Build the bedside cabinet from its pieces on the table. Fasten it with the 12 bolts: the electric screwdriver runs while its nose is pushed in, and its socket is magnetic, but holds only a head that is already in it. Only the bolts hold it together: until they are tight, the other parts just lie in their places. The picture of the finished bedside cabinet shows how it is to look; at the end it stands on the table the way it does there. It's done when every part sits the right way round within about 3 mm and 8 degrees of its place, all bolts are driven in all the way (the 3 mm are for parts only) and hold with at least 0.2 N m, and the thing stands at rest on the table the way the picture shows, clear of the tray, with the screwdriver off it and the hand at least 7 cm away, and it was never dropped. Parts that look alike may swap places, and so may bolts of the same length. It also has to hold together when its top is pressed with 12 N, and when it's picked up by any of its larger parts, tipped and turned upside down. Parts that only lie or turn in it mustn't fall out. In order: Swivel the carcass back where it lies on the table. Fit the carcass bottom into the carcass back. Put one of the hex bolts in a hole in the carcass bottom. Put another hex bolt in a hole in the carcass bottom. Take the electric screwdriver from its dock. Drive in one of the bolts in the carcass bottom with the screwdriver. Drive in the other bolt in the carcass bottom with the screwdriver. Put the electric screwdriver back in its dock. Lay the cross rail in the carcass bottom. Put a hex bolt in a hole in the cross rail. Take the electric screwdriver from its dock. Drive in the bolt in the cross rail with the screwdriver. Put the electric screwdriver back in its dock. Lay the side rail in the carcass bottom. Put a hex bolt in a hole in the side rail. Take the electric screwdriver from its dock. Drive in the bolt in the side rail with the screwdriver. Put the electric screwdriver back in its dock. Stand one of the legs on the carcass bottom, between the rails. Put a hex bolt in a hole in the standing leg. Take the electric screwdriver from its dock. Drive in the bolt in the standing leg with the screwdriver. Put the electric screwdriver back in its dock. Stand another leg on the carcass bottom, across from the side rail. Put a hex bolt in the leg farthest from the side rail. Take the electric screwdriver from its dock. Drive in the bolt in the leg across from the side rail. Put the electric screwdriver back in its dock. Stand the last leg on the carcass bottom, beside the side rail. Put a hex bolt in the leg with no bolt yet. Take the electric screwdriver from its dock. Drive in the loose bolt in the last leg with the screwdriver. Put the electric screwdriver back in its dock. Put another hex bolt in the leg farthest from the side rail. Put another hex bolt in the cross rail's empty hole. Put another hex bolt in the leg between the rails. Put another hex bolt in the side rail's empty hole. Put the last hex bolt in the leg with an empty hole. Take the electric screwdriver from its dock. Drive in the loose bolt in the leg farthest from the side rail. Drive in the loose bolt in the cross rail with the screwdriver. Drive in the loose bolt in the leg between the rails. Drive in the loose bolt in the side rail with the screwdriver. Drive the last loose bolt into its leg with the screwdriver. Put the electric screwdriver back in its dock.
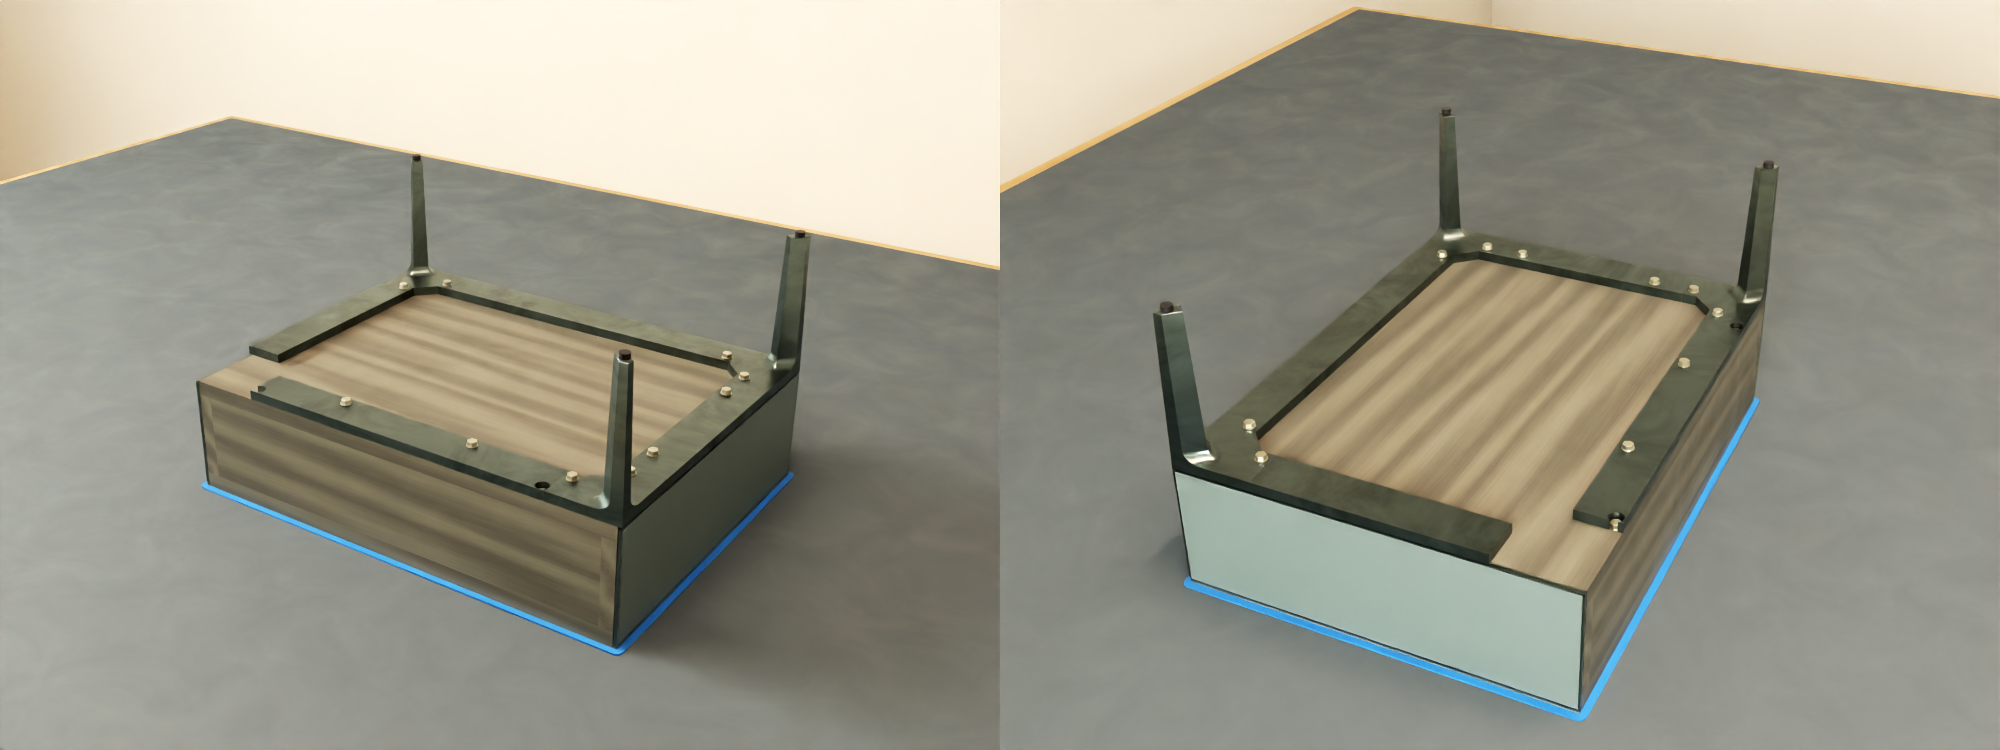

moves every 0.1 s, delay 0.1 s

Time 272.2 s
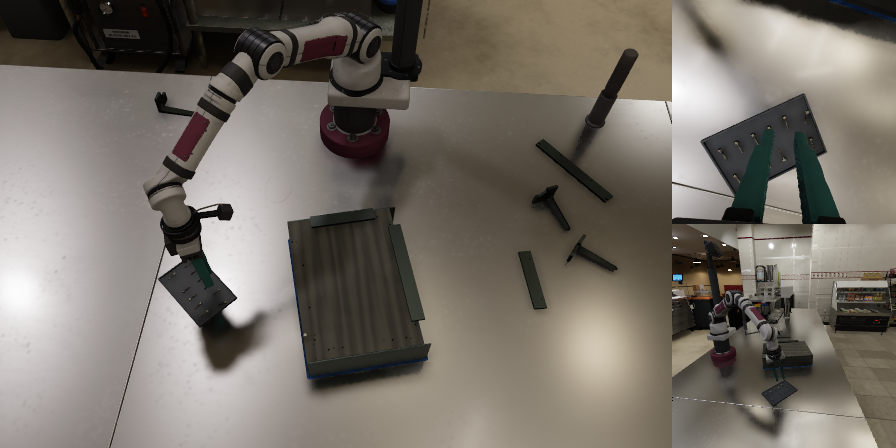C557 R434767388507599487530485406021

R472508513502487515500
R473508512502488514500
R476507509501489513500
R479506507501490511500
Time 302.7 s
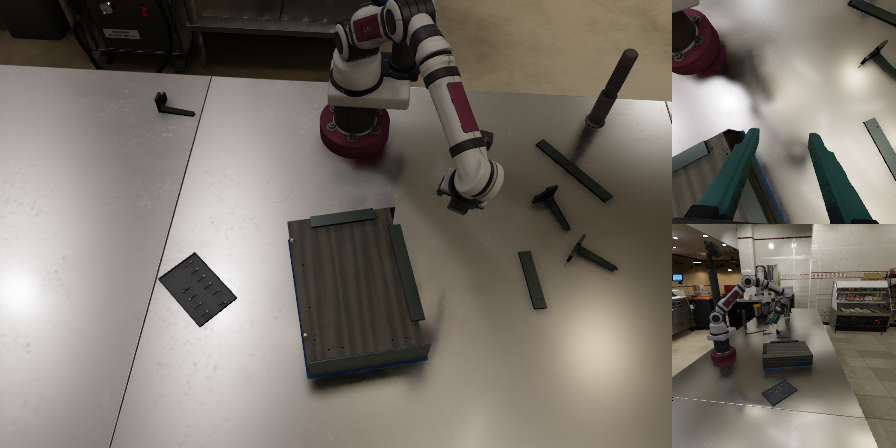C557 R561731413503590544594513467052

R537495513490484500500
R537496514490483499500
R537495516491483499500
R538493517491484499500
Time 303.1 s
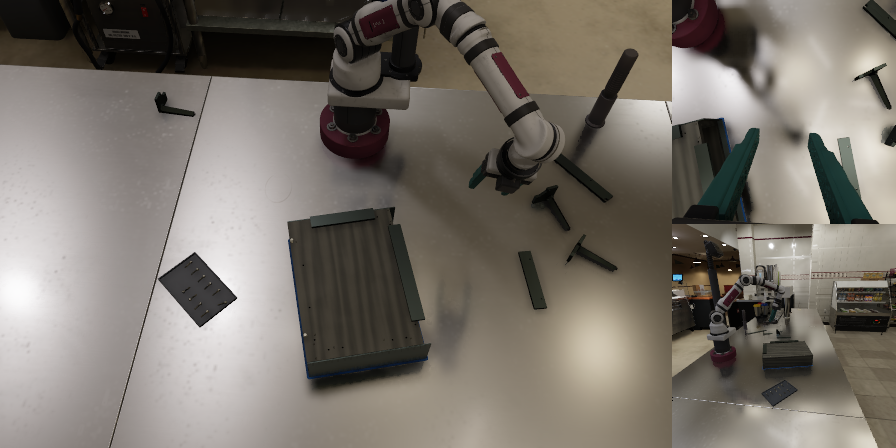C557 R577729419492595530599511490052

R539492519491484498500
R541493521491483497500
R541493523491483497500
R540492524491483496500
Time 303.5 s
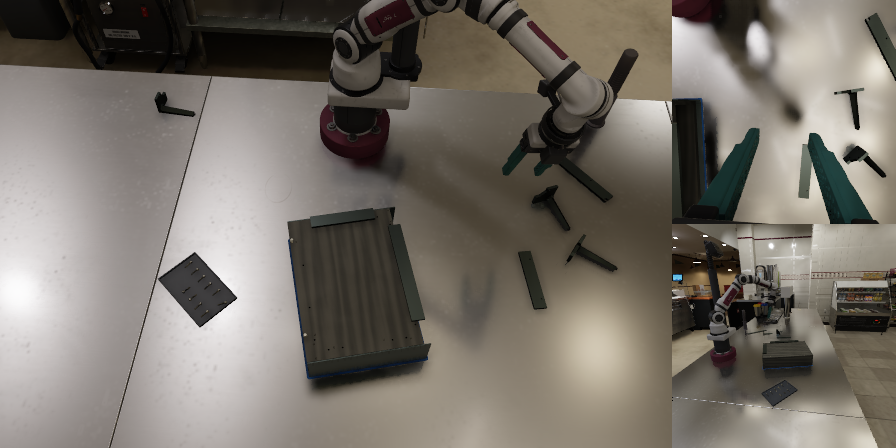C557 R591726426489598517599510510052

R540492527491483495500
R540493531492483495500
R540495535492484495500
R540496538493484494500
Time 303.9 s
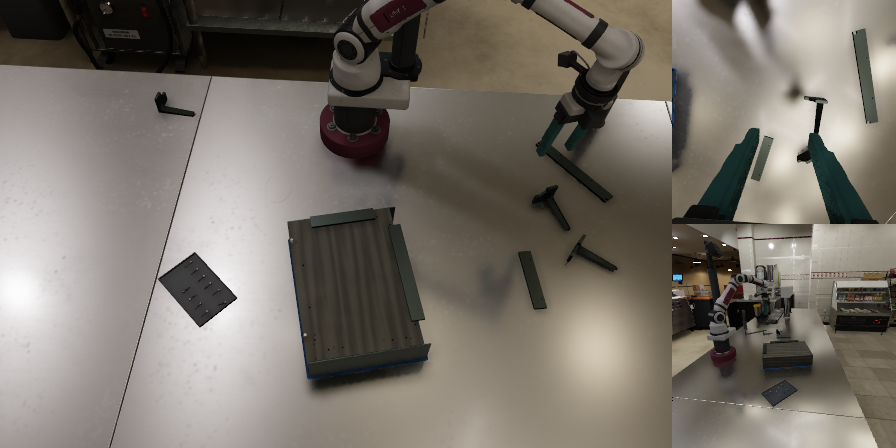C557 R610723439492600499593508536052

R540496540493483494500
R539497541493483493500
R537497542494484493500
R534497542495484493500
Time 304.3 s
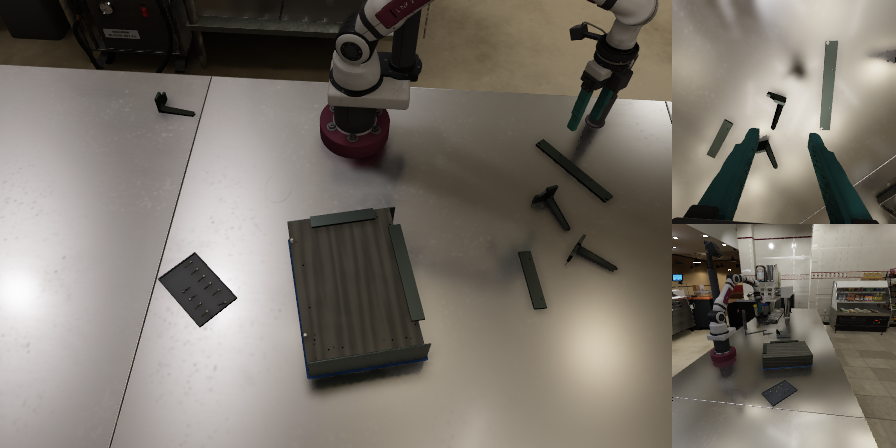C557 R627721456502599487582506556052

R531498543495484492500
R528499545495484492500
R525498547496485492500
R523498548496485492500
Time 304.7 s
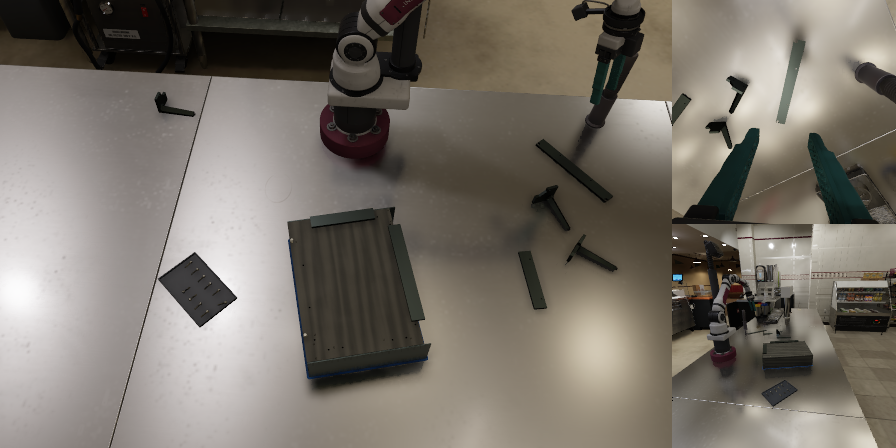C557 R639720474515597481568504573052

R522499549497485492500
R521501549497485493500
R520504546498487493500
R520509541499489493500
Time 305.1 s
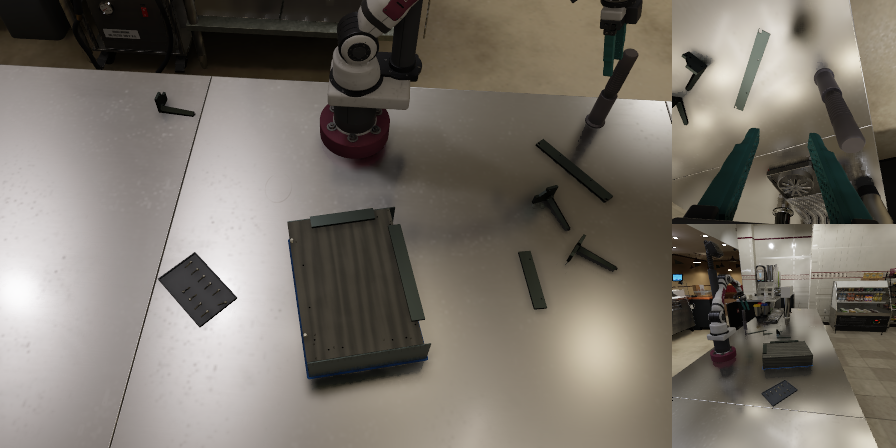C557 R649720495529594480551503586052

R519514531499491495500
R516519521500494497500
R511520510500496498500
R508517503
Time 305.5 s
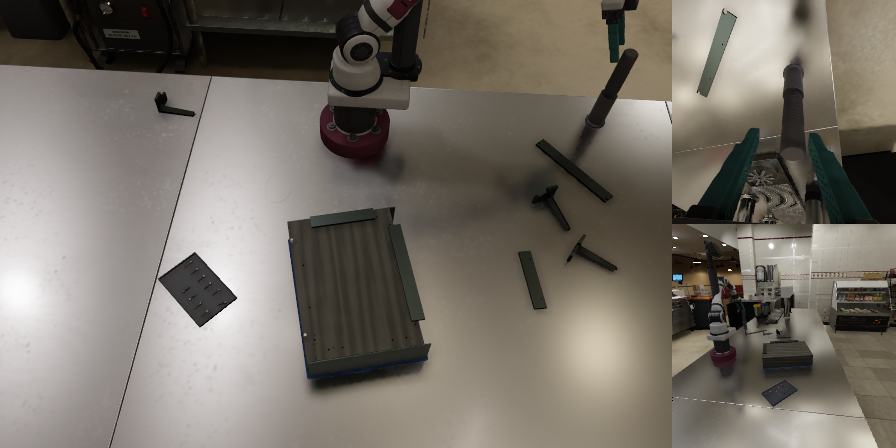C557 R655725506536592482542502591052

R505511499
hold
hold
hold
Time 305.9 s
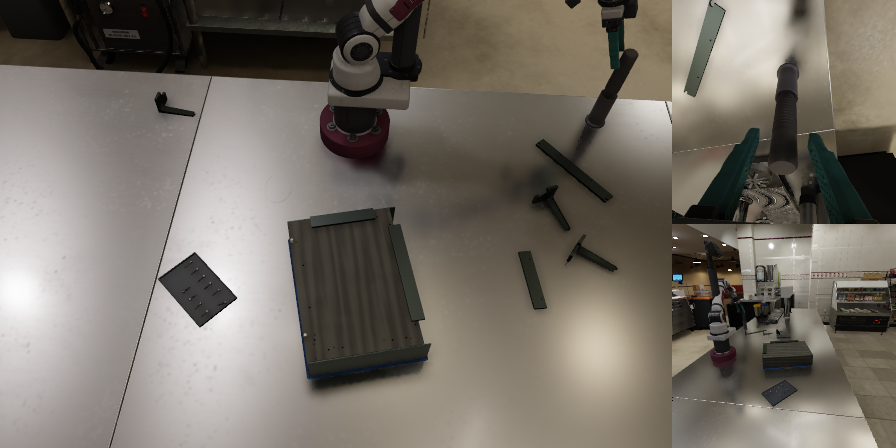C557 R657730507537591483540501591052

hold
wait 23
R500502500
R503507499
R506514498
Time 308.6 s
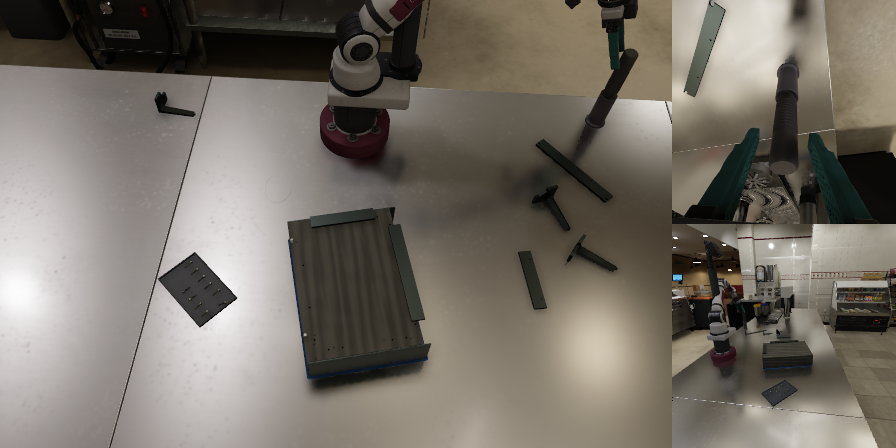C557 R657731507537591483540501591052

R511524497
R514531497
R513531496
R510526495
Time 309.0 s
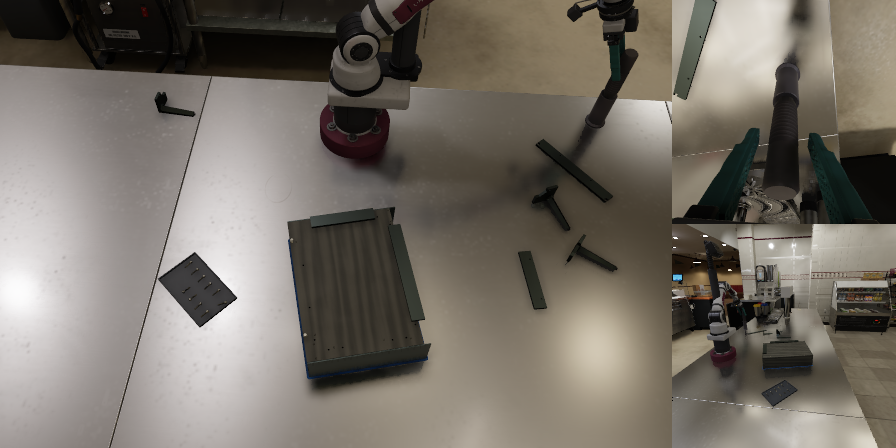C557 R661739506537591483540501591052

R507516497
R505508499
R502503500
hold
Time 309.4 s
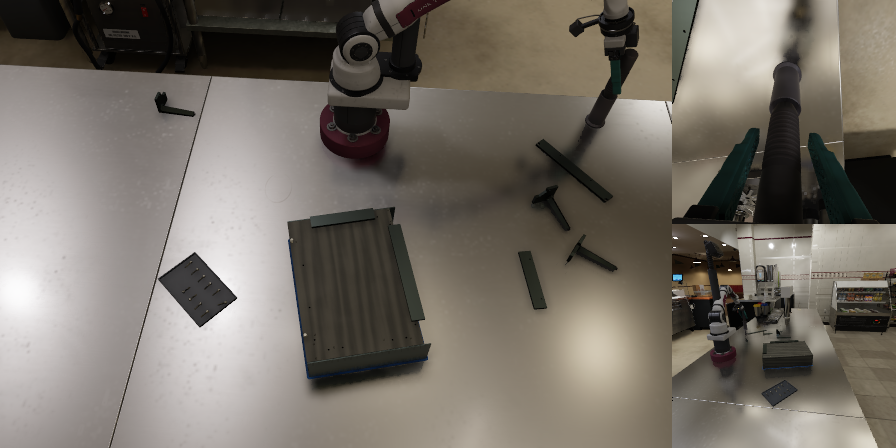C557 R665747505537591483540501591052

R500500500
hold
R500500500500500500460
R500500500500500500460
R500500500500500500460
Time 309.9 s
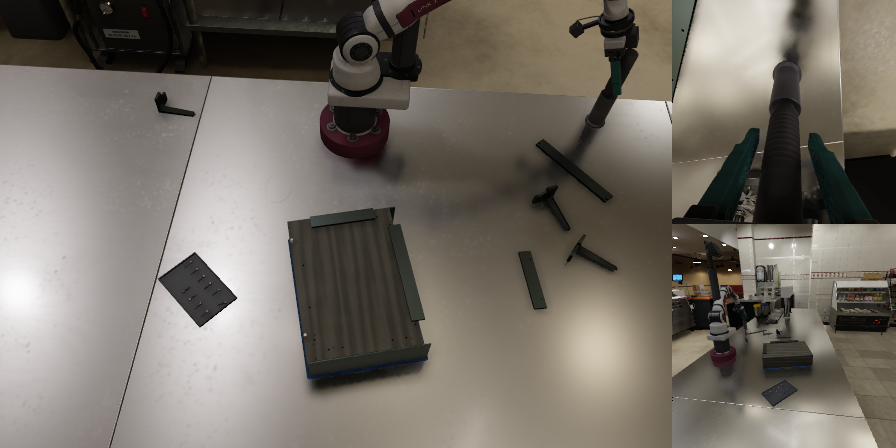C557 R665747505537591483540501591045

R500500500500500500460
R500500500500500500467
hold
hold
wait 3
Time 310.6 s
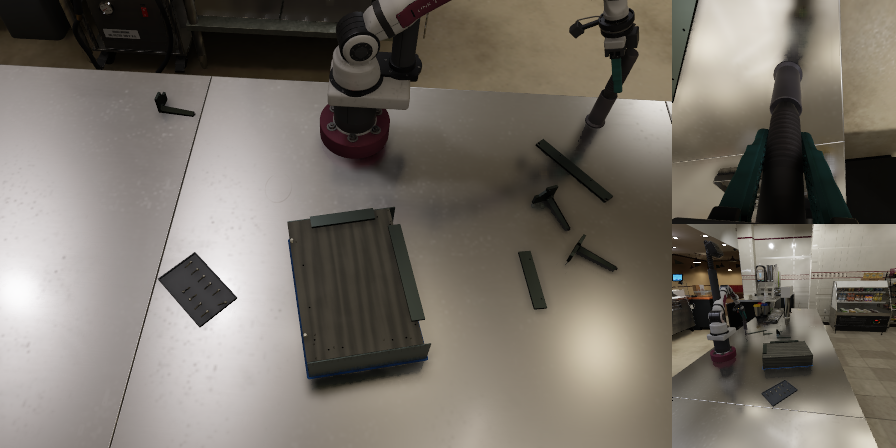C557 R665747504537591482540501591033

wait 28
R500498501
R501496501
R501490501
R500484501
R500476500
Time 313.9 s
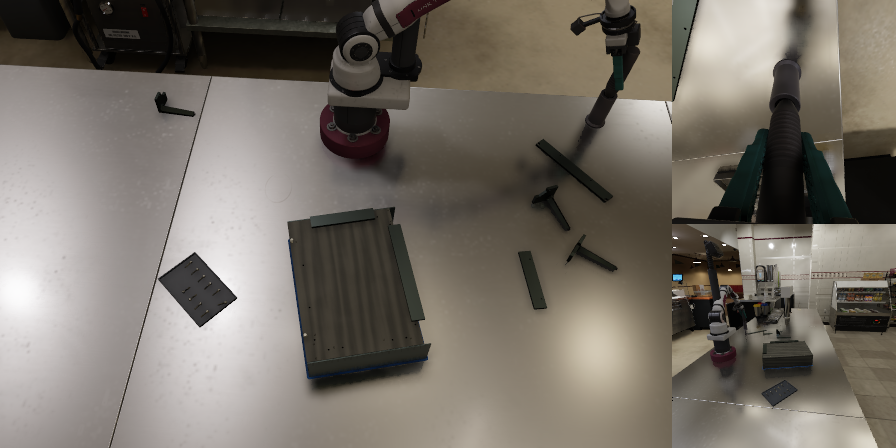C557 R665744505537591483540501591033

R500468500
R500460500
R500455500
R500457494
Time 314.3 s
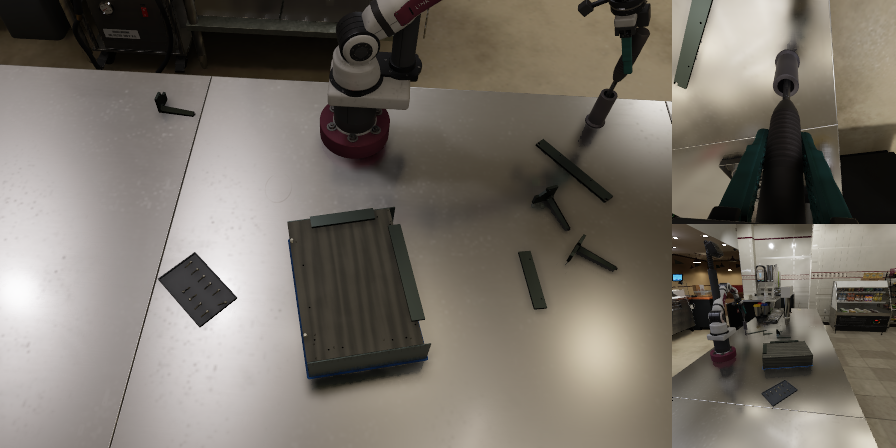C557 R665728505537591483540501592033

R499464484500500501500
R497475473499500503500
R494484464498500504500
R492494456498500504500
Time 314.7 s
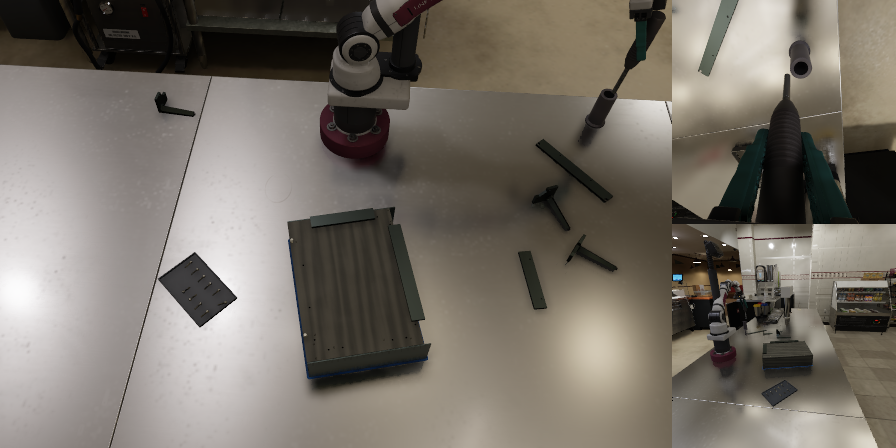C557 R663717495534592482540503592033

R489500451499499505500
R486503449499499505500
R484502449499499505500
R481501448499499505500
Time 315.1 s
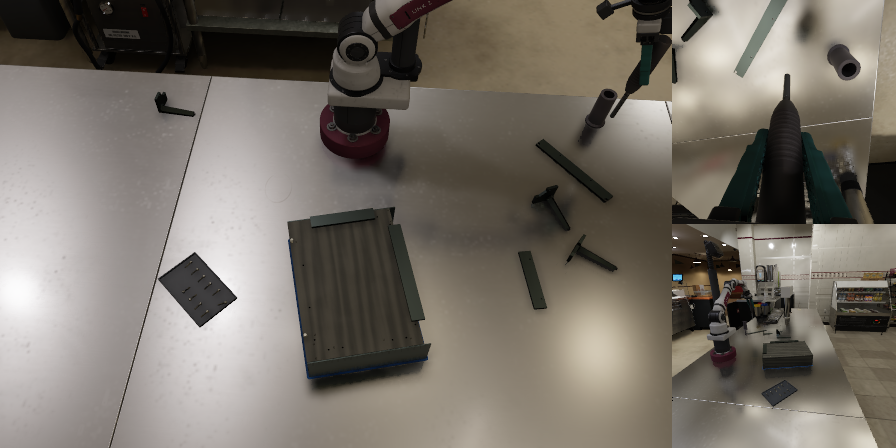C557 R658718474528594482538506592033

R479502448499499505500
R477503448499499505500
R475501450500499505500
R473501451500499505500
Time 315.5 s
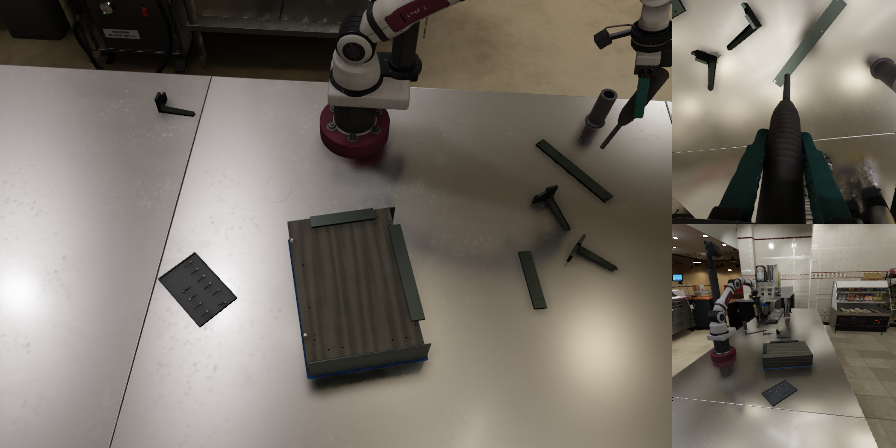C557 R649719453522596483536509593033

R472501452501499505500
R469501453501499505500
R466501454501499504500
R464501455501499504500
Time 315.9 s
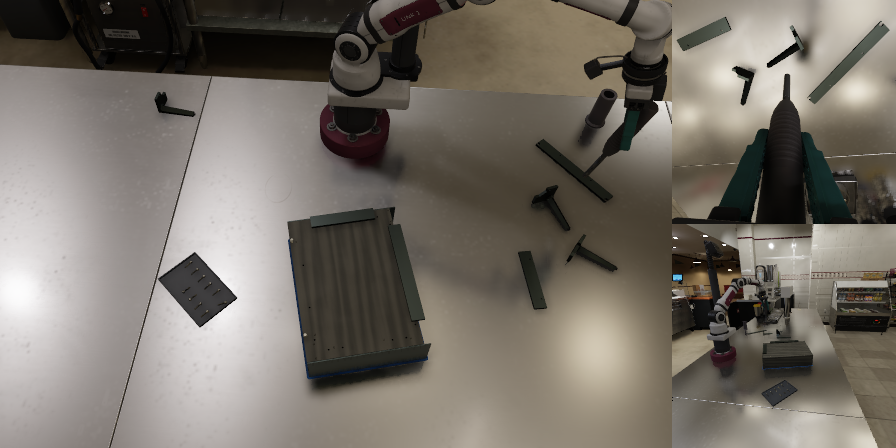C557 R638719435517597485534509594033

R463501458502499504500
R461501461502499504500
R459501463502499503500
R457501465502498503500
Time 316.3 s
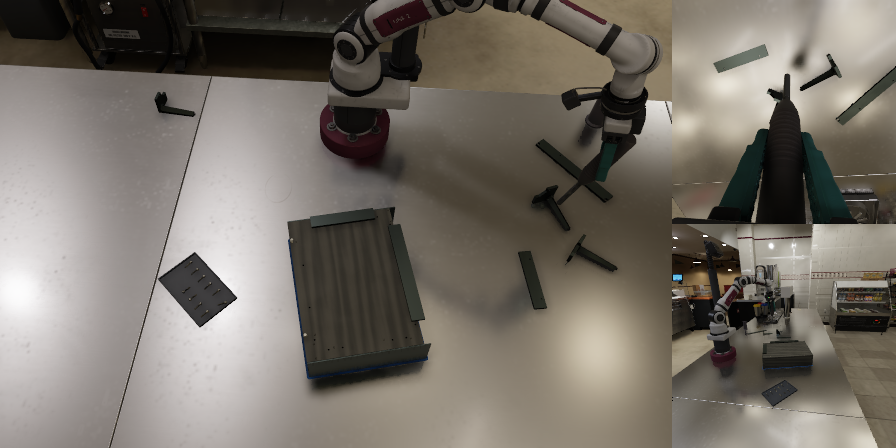C557 R620720416513599488531507595033

R456500467503498503500
R456500470503499502500
R455500472503499502500
R452499473503498501500
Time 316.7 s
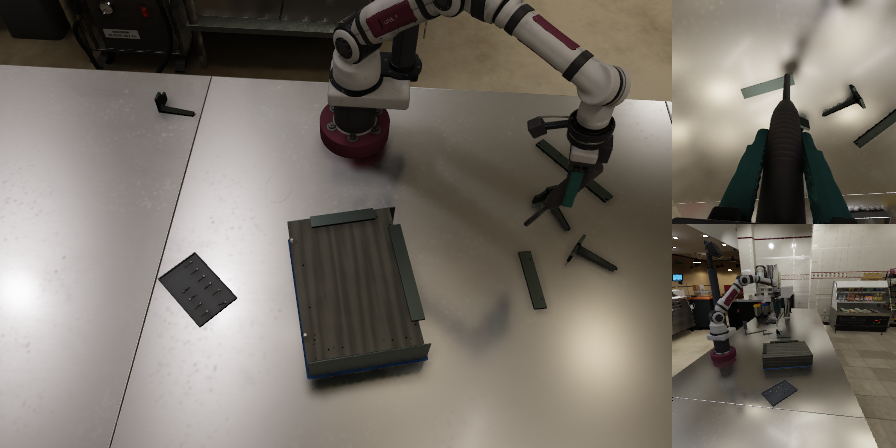C557 R601721403511599493529503596033

R451498474503498501500
R451498477503498501500
R452499479503498500500
R451500482503498500500
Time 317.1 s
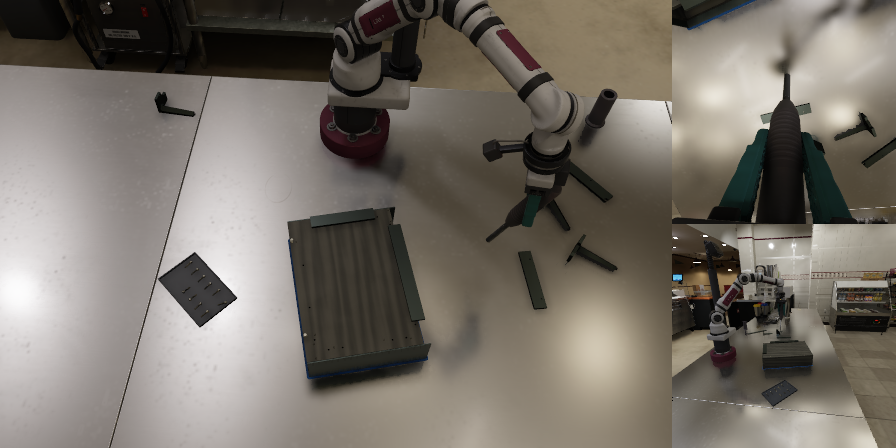C557 R581720393511599498526499597033

R449500485503499499500
R449499488503499499500
R448498489502498499500
R448499491502498498500
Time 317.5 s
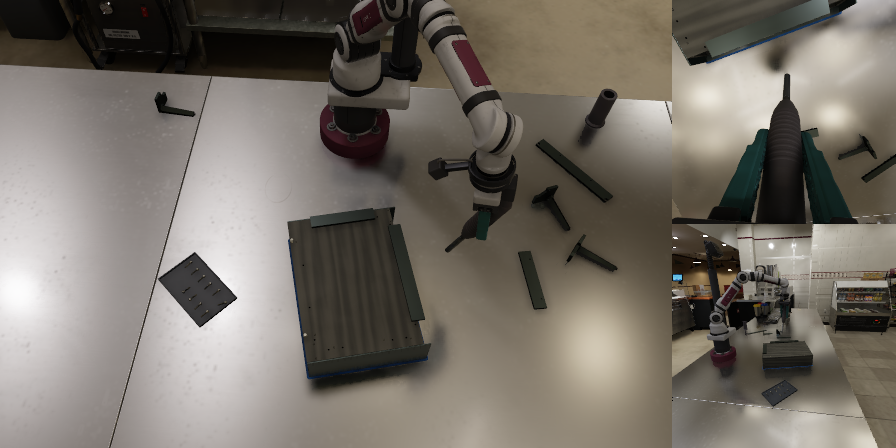C557 R560720388514599502523494597033

R449499492502498497500
R448500495502498497500
R446500499501498497500
R445498502501499496500
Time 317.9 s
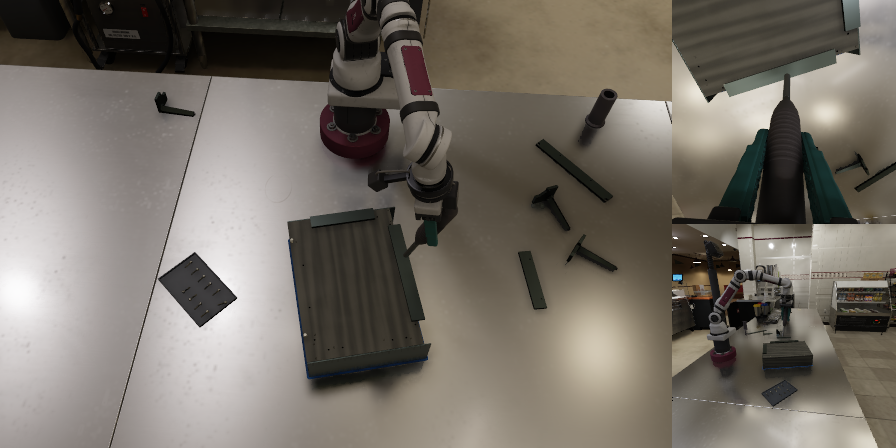C557 R541720386519598505520491597033

R445496504500499496500
R446496506500498496500
R447497509499498495500
R448497511498498495500
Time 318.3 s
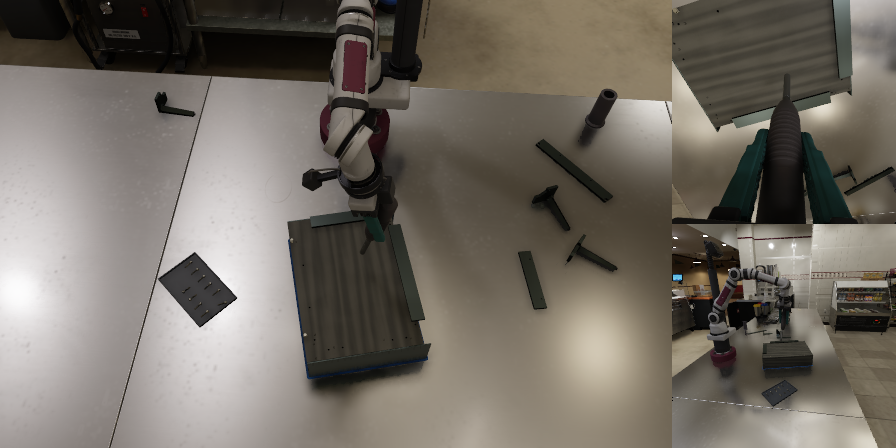C557 R516719388528596505517490598033

R449497514498499495500
R451496518497499495500
R453496522496499494500
R457497523495499495500
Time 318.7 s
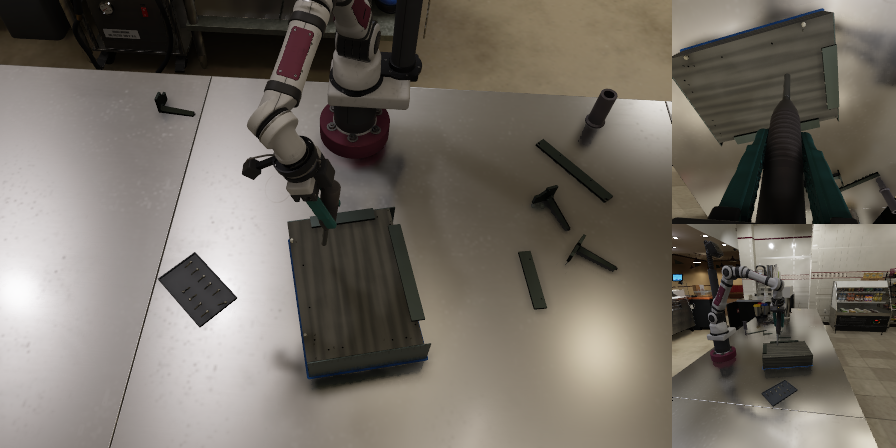C557 R498718394535594501515494599033

R462500522496499496500
R471504518497499497500
R480507514498500498500
R489508509498500499500
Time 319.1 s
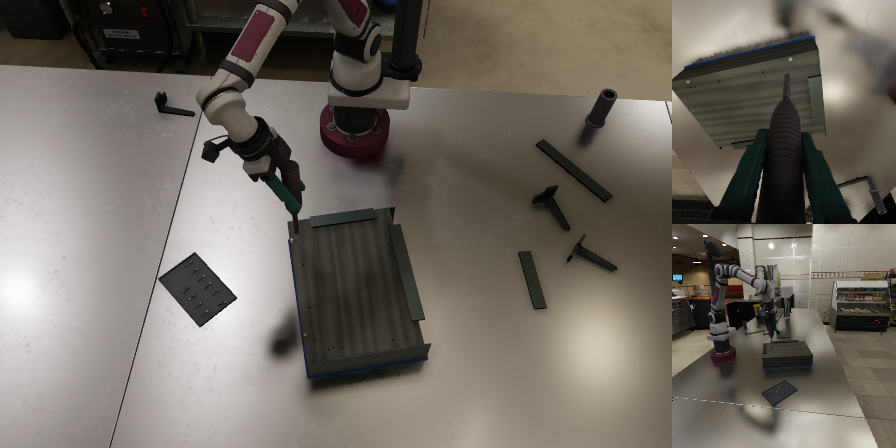C557 R484718402541591495514499599033

R496508504
R499505501
hold
hold
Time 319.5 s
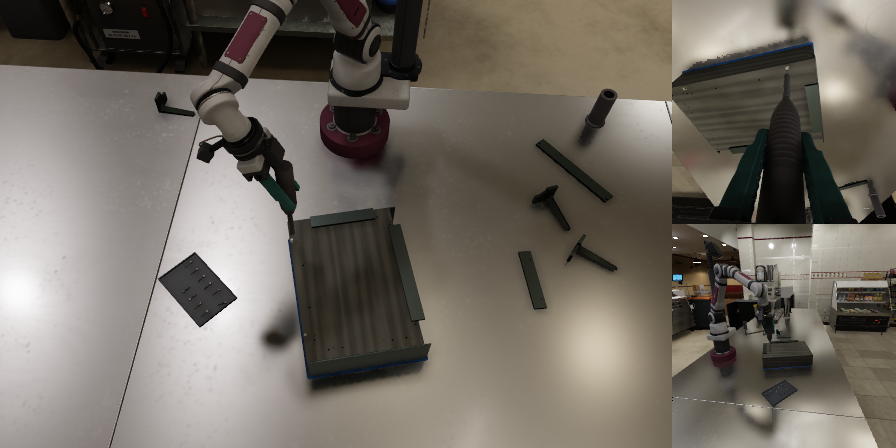C557 R482721404541591494514500599033

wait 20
R500504500
R501508500
R501510500
R501510500
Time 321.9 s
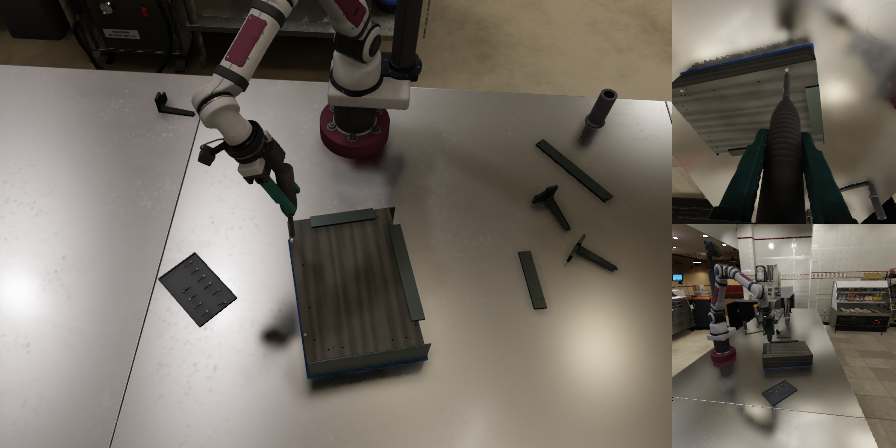C557 R482724404541591494514500599033

R500508500
R499504500
hold
R500500500
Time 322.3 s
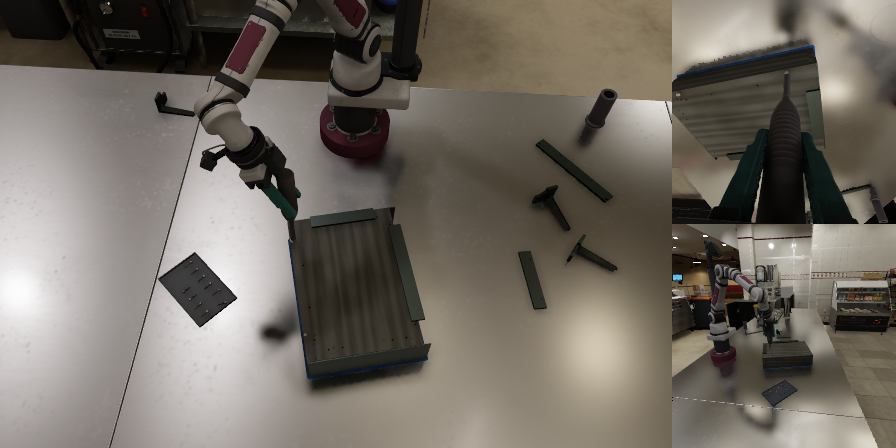C557 R482727404542591494514500599032

R500501500
R500502500
R500502500
R500503500
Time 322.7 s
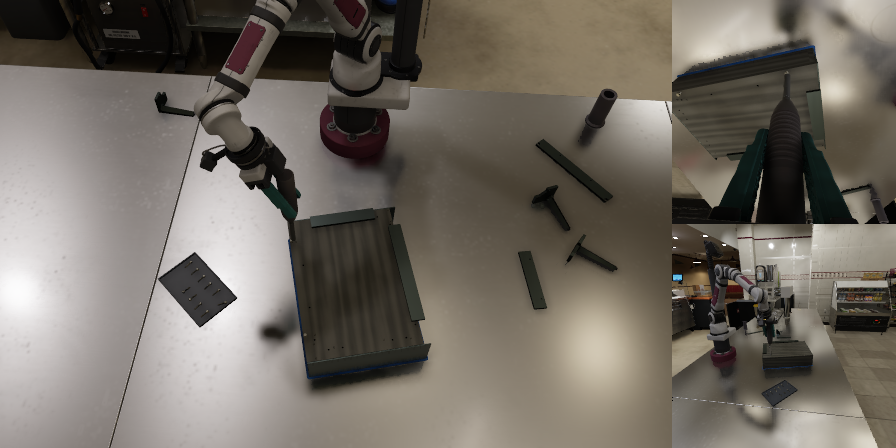C557 R482727404542591494514500599032

hold
hold
hold
R500503500
hold
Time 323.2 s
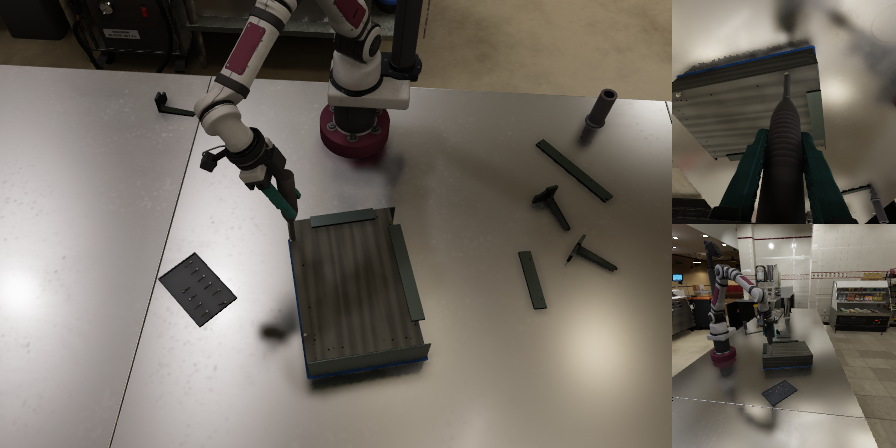C557 R482727404542591494514500599032

hold
hold
R500503501
hold
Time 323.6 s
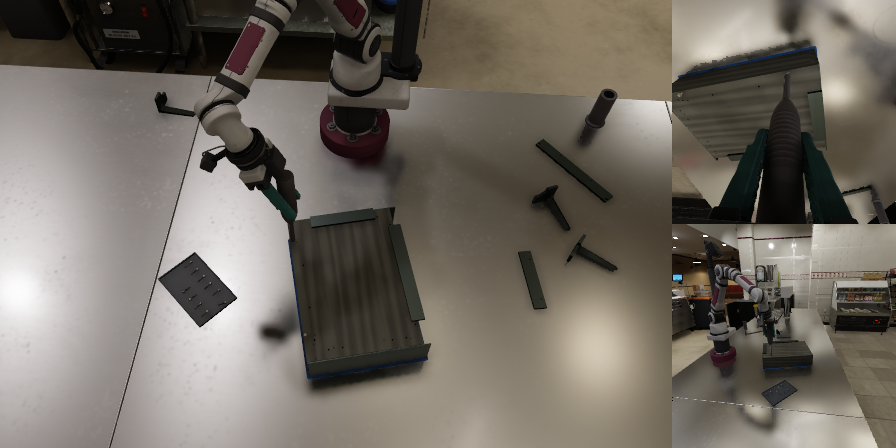C557 R482728403541591493514501599032

hold
hold
R502503500
hold
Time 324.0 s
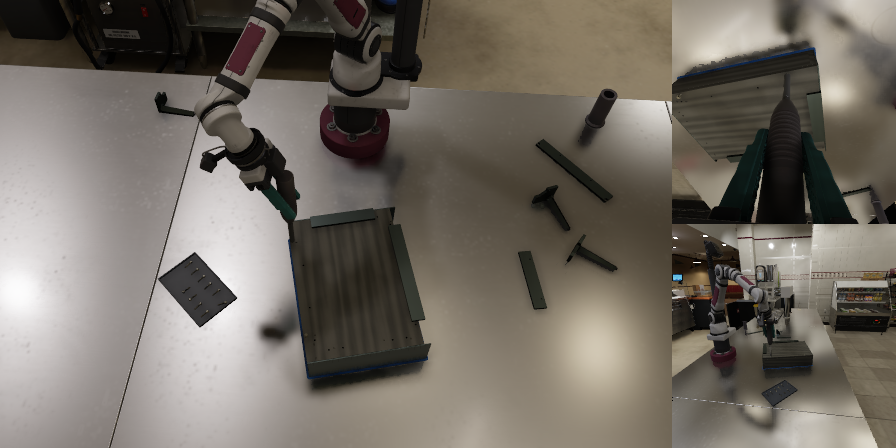C557 R482728404541591494514501599032

R501503501
hold
hold
hold
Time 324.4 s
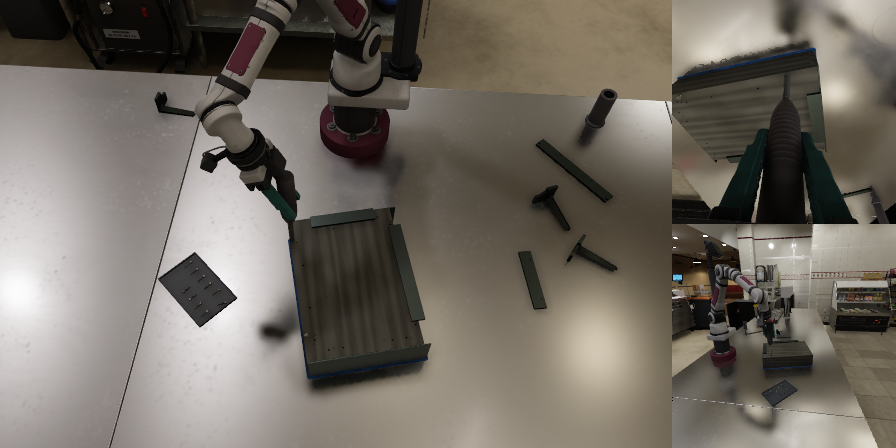C557 R481728404541591493514501599032

R501503500
hold
hold
hold
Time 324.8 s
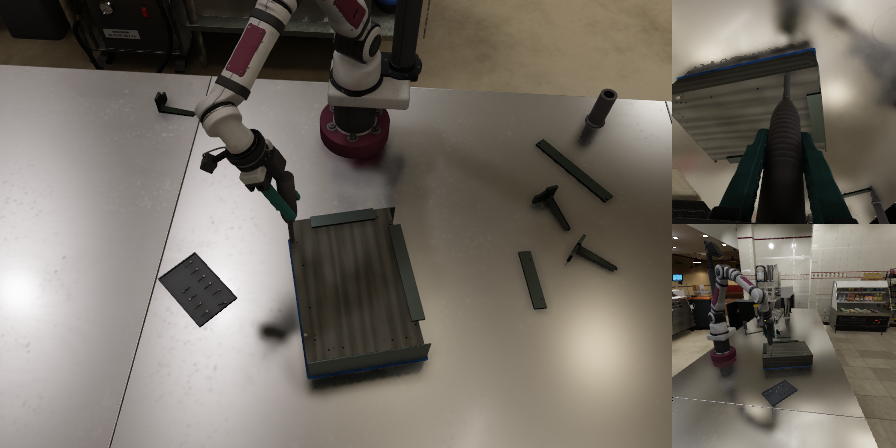C557 R481728404541591494514501599032

R501503501
hold
hold
hold
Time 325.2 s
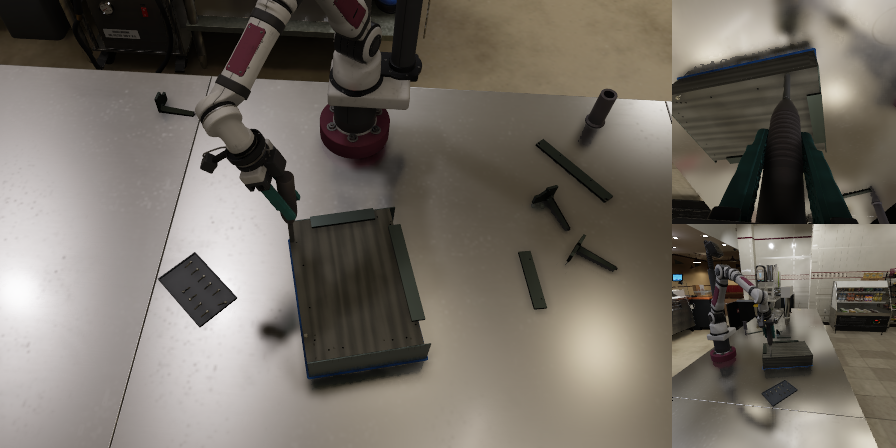C557 R481729404541591493514501599032

R501503500
hold
hold
hold
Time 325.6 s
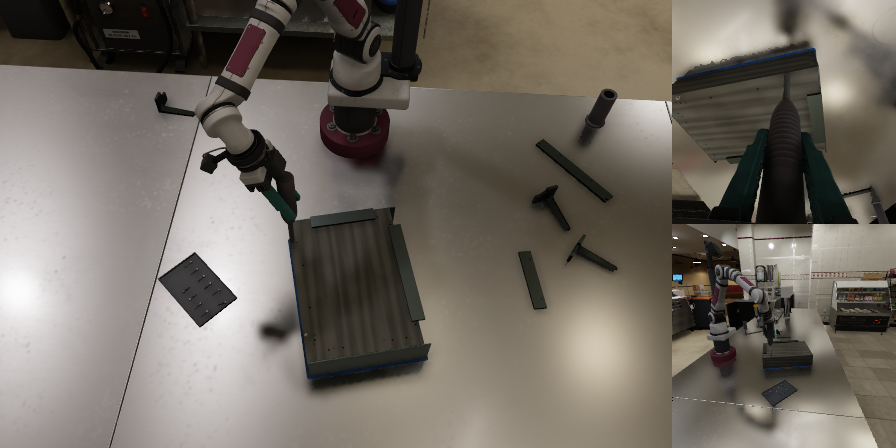C557 R481729404541591494514501599032

R501503501
hold
hold
R501503500
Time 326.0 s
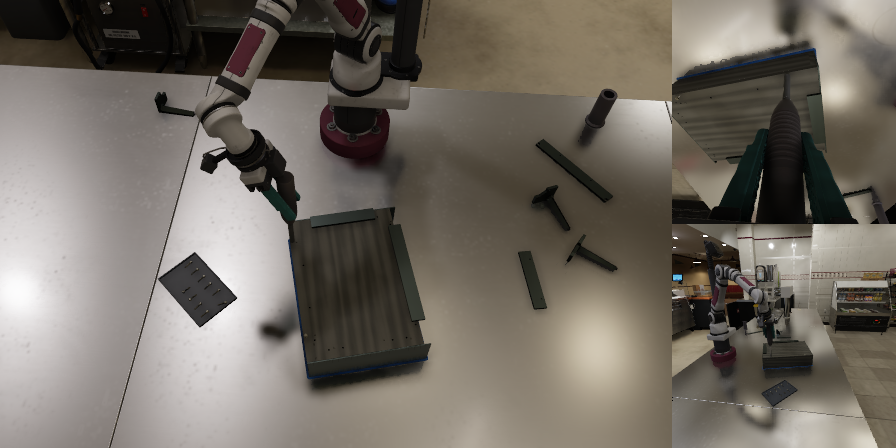C557 R481729404541591493514501599032

hold
hold
hold
R501503501
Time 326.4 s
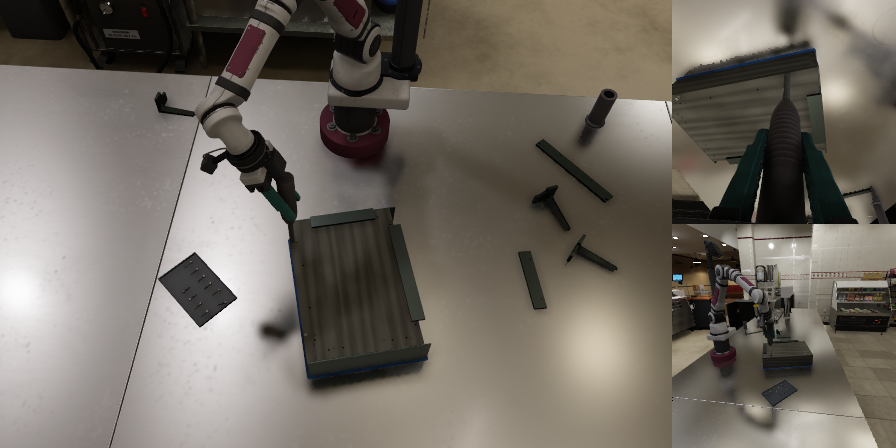C557 R481729404541591494514501599032

hold
hold
R501503500
hold
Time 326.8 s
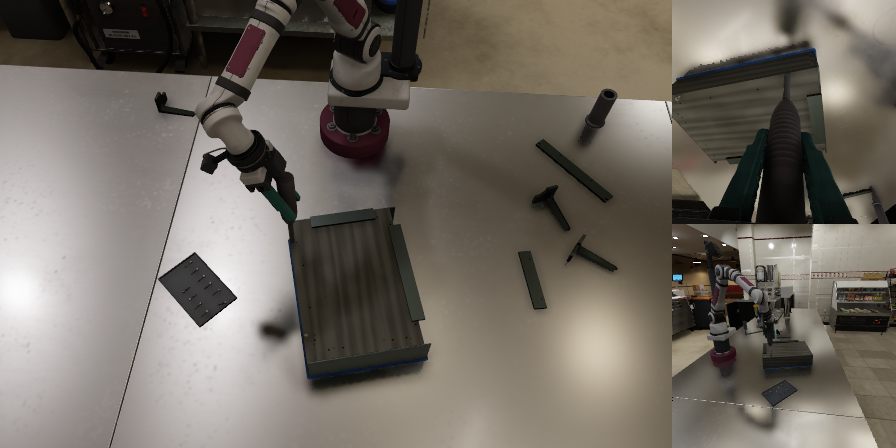C557 R481729404541591493514501599032

hold
hold
hold
hold
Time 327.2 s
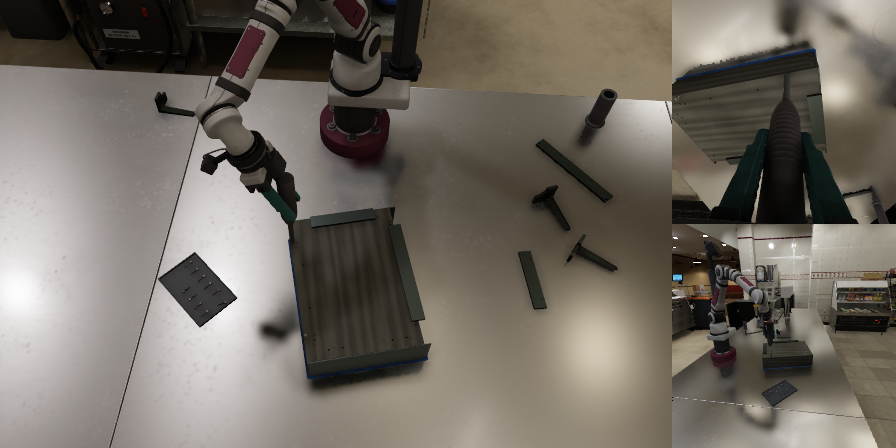C557 R481729404541591494514501599032

hold
hold
hold
hold
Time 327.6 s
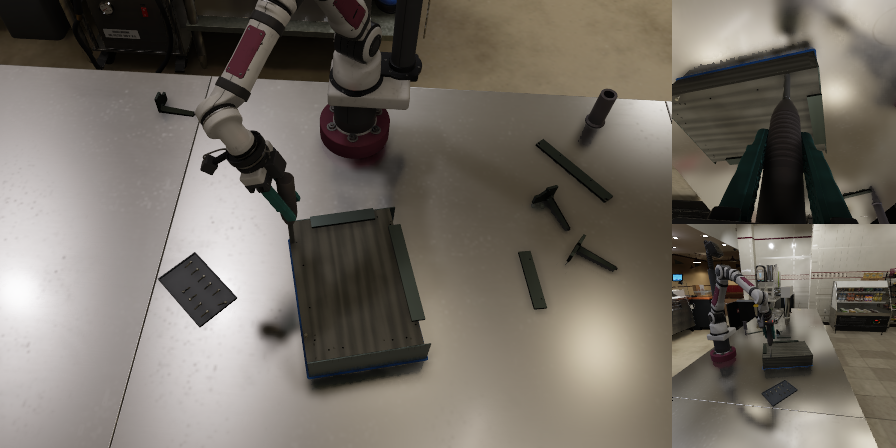C557 R481729404541591494514501599032

R501503501
hold
hold
R501503500
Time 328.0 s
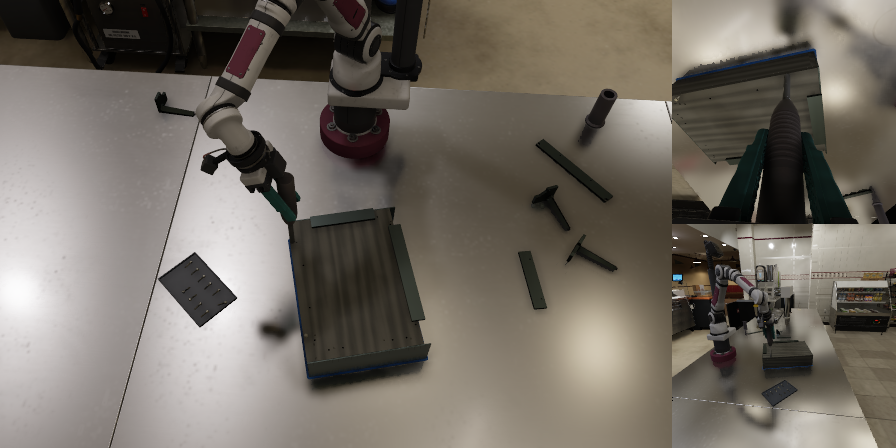C557 R481730404541591493514501599032

hold
hold
hold
R501503501
